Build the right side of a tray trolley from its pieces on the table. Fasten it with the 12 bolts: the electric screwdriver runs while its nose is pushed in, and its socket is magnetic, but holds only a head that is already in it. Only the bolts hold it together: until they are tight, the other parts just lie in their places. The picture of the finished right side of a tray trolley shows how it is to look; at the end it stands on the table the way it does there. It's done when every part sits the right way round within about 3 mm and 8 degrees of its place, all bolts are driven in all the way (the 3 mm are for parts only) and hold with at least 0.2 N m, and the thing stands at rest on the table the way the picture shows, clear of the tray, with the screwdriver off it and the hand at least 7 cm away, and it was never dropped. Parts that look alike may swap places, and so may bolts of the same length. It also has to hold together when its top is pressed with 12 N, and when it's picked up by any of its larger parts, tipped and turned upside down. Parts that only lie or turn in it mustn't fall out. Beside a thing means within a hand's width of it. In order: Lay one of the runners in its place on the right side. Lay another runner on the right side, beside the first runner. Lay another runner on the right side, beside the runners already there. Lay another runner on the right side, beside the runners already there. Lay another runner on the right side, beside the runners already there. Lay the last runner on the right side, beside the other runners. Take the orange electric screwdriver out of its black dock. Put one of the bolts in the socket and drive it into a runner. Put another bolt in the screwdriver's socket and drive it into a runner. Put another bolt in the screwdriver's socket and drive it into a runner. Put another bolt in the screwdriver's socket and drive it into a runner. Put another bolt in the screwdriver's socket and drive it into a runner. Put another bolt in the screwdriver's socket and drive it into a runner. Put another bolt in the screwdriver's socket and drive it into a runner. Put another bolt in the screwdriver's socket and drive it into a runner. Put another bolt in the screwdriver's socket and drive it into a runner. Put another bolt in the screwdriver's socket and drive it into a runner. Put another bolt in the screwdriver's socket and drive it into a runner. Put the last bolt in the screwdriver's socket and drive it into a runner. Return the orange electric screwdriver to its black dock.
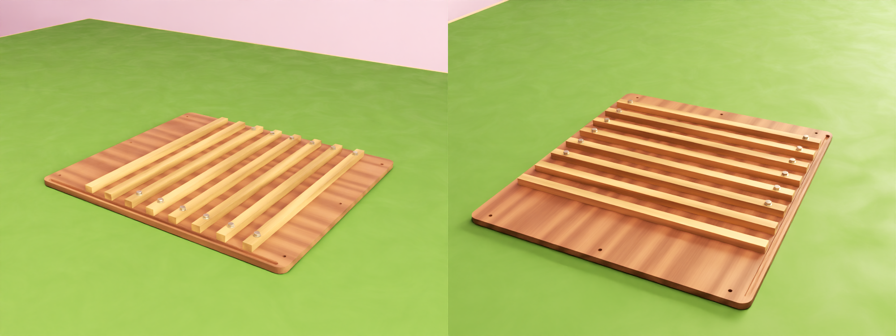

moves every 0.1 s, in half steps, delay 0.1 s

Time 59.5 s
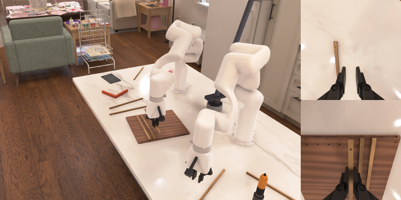C530 R509737594500600500405500468009e556628676 L553732486500600500420500560022e604616560

hold
hold
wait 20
R500504500
R500512500
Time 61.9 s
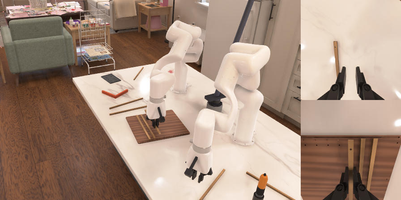C530 R509738594500600500405500468009e556628676 L553732486500600500420500560022e604616560

R501522503
R501526503
R500524500
R500518500
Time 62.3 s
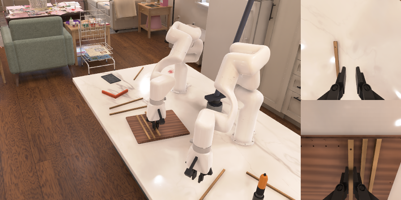C530 R510742594500600500405500468009e556630674 L553732486500600500420500560022e604616560

R500512500
R500508500
R500506500
R500504500
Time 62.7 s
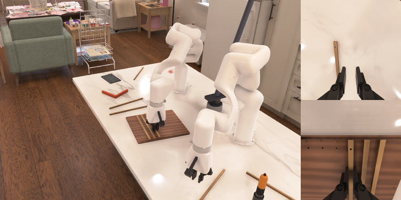C530 R510745594500600500405500468009e556631673 L553732486500600500420500560022e604616560

hold
R500504500
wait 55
R500504500500500500514
R500504500500500500507
hold
